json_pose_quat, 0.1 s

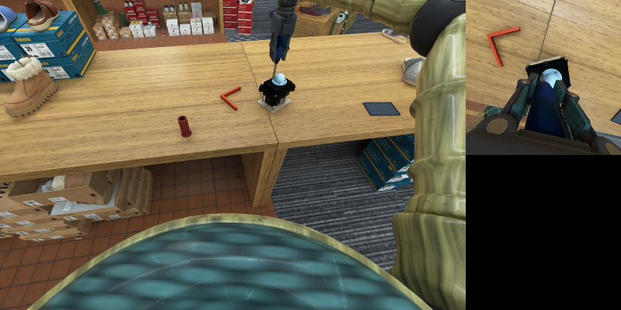R 964 -141 246, -1 -1 -100, 20 -98 0, 32. Base. Camera 124 3 657, 59 3 -81, 6 -100 0
{"arm": {"position": [0.964, -0.141, 0.246], "rotation": [0.003, 0.995, 0.102, -0.005], "gripper": 0.032}, "base": [0.000, 0.000, 0.000]}

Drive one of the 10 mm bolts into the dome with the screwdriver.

{"arm": {"gripper": 0.000}}
